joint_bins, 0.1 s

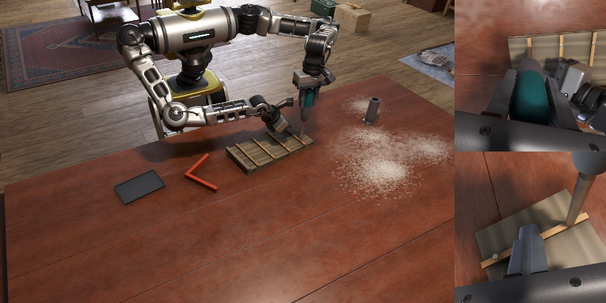R joints 50 -8 -83 77 49 -46 -1, 352 269 42, 10 71 -69, 99 -14 0, 0. L joints 74 61 -65 113 87 -103 39, 404 273 197, 1 0 -100, -18 -98 0, 34. Torso joints 383. Base. Camera 1241 -427 880, -69 32 -65, 43 90 -1

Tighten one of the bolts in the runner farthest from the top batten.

128 128 128 128 128 128 128 0 128 128 128 128 128 128 128 1 128 128 128 128
